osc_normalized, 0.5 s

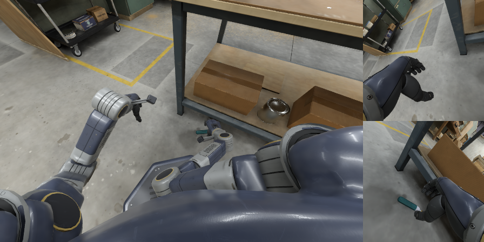R 390 -243 185, 18 -2 -98, 98 -11 18, 55, tips 15 12 124, 21 82 125, 4 82 126, -13 83 122, -28 85 109. L 445 112 413, 0 0 -100, -100 0 0, 66, tips 15 -6 125, 21 -87 126, 4 -88 125, -12 -88 122, -28 -90 109. Base. Head -12 60. Camera 97 -13 877, 49 -10 -87, -21 -98 0

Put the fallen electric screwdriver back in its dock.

[0.137, -0.032, -0.421, 0.020, 0.051, -0.015, -0.16, 0.000, 0.000, 0.000, 0.000, 0.000, 0.000, 0.000, 0.000, 0.000, 0.000, 0.000, 0.000, 0.000, 0.000, 0.000, 0.000, 0.000, 0.000, 0.000, 0.000, 0.000, -0.39, 0.000, 0.000, 0.000, 0.000, 0.000, 0.000, 0.000, 0.000, 0.000, 0.000, 0.000, 0.000, 0.000, 0.000, 0.000, 0.000, 0.000, 0.000, 0.000, 0.000]
